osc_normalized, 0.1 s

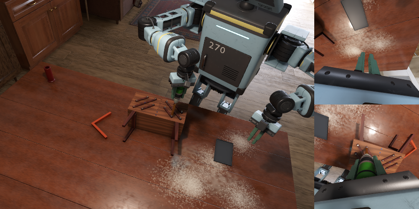R 444 -52 296, 9 -1 -100, 79 -61 8, 37. L 406 329 252, 34 -5 -94, 17 98 1, 12. Base. Camera 1143 270 1019, -59 -36 -73, -60 79 9

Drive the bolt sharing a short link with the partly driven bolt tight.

[0.024, -0.001, 0.016, 0.010, 0.039, -0.228, 1.00, 0.000, 0.000, 0.000, 0.000, 0.000, 0.000, 0.78, 0.000, 0.000, 0.000]
